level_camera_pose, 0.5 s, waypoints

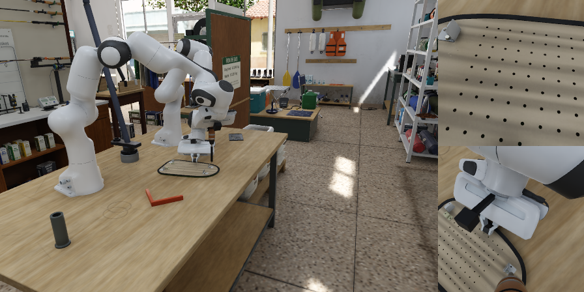R -43 385 1427, -25 81 54, 92 2 40, 33. L -142 580 1500, -8 69 -72, -99 0 11, 0. Camera 605, -1 32 95, 100 2 0
R489596607475581554592502540033 L465645625492569428401500511000

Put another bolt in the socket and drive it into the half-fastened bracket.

R489599609475581554592502540023 L464646625492569428401500511000
